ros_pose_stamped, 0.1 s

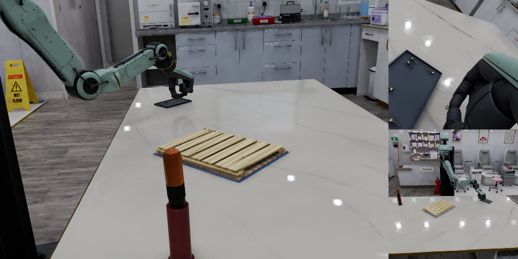R 425 594 40, -2 6 -100, 58 81 4, 0, tips 22 48 128, 25 63 130, 8 53 80, -13 50 71. Base. Camera 870 -999 445, -23 92 -32, 97 22 -5
pose: {position: {x: 0.4253, y: 0.5942, z: 0.0400}, orientation: {x: -0.303, y: -0.952, z: -0.029, w: 0.017}}
gripper: {position: 0.0000}
thumb: {thumb_x: 0.0225, thumb_y: 0.0478, thumb_z: 0.1282}
index: {index_x: 0.0251, index_y: 0.0633, index_z: 0.1304}
middle: {middle_x: 0.0083, middle_y: 0.0533, middle_z: 0.0801}
ring: {ring_x: -0.0134, ring_y: 0.0499, ring_z: 0.0714}
base: {forward: 0.0000, left: 0.0000, turn_left: 0.000}

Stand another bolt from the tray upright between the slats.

pose: {position: {x: 0.4497, y: 0.5504, z: 0.0459}, orientation: {x: -0.357, y: -0.933, z: -0.032, w: 0.033}}
thumb: {thumb_x: 0.0226, thumb_y: 0.0494, thumb_z: 0.1274}
index: {index_x: 0.0259, index_y: 0.0613, index_z: 0.1294}
middle: {middle_x: 0.0082, middle_y: 0.0533, middle_z: 0.0800}
ring: {ring_x: -0.0133, ring_y: 0.0492, ring_z: 0.0721}
